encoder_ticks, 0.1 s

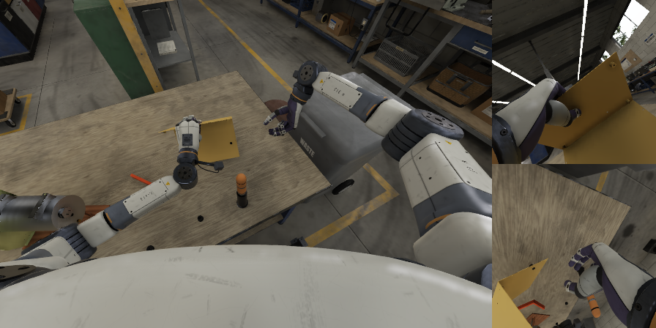R joints 72 28 -77 62 -79 87 -60, 604 -92 213, -18 86 -48, -18 -51 -84, 30, tips 15 24 124, 24 69 125, 6 69 125, -10 40 66, -21 39 60. L joints 18 39 -53 106 -67 -54 101, 601 179 232, 89 4 -45, -45 -1 -89, 0, tips 16 -41 124, 21 -51 126, 4 -49 125, -12 -49 120, -27 -48 108. Torso joints 779. Base. Head 0 58. Camera 120 0 716, 53 0 -85, 0 -100 0
2862,2363,1172,2758,1144,3033,1371,30,15,24,124,24,69,125,6,69,125,-10,40,66,-21,39,60,2257,2487,1449,3259,1285,1432,3201,0,16,-41,124,21,-51,126,4,-49,125,-12,-49,120,-27,-48,108,779,0,0,2048,2047,2707

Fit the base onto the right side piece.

2861,2365,1172,2761,1144,3032,1372,30,15,24,124,24,69,125,6,69,125,-10,40,66,-21,39,59,2249,2494,1439,3227,1173,1402,3292,0,20,-78,102,19,-28,113,5,-41,120,-12,-47,120,-26,-47,108,780,0,0,2048,2047,2707
